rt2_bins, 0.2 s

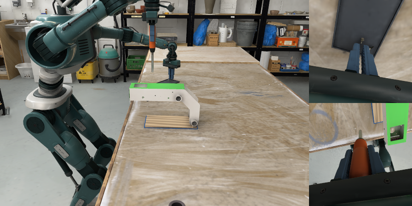R 433 13 364, 0 0 -100, 0 -100 0, 29. L 540 489 30, 0 0 -100, -82 57 0, 6. Base. Camera 487 -1218 560, -3 92 -39, 100 4 0

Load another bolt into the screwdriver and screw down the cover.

0 128 128 128 128 128 128 254 128 128 128 128 128 128 236 128 128 128
